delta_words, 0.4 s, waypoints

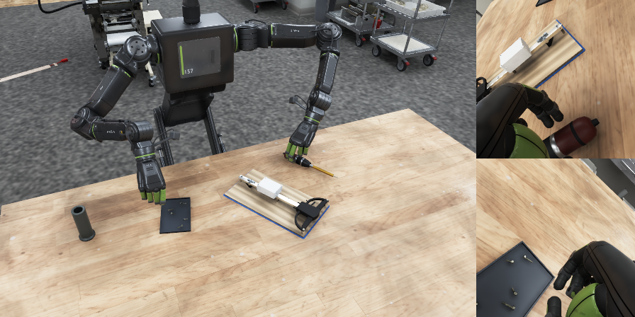R -236 832 842, 0 100 0, 38 0 -93, 2, tips 17 35 106, 18 59 108, 7 43 74, -10 40 66, -21 39 59. L 224 874 1130, -1 100 1, 62 0 79, 44, tips 15 -17 124, 24 -76 125, 6 -76 125, -10 -40 66, -21 -39 60. Base. Camera 907, 0 62 79, 100 -1 0

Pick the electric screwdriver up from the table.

R right 0 open 1t500500500i500500500m500500500r500500500l500500500 L right 1 down 13 tipright 1 open 1t500500500i500500500m500500500r500500500l500500499 B500500500
